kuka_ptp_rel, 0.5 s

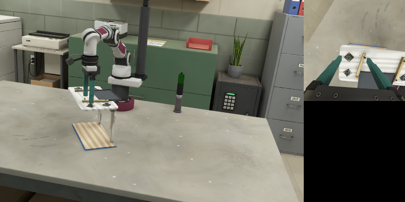R joints -1 54 36 -35 109 -160, 541 10 225, 0 -1 -100, -81 -59 1, 80. Camera 1778 473 669, -94 -15 -32, -19 98 9

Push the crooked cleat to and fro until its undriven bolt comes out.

PTP_REL {A1 0.15, A2 -0.26, A3 4.23, A4 2.65, A5 -5.51, A6 2.54}
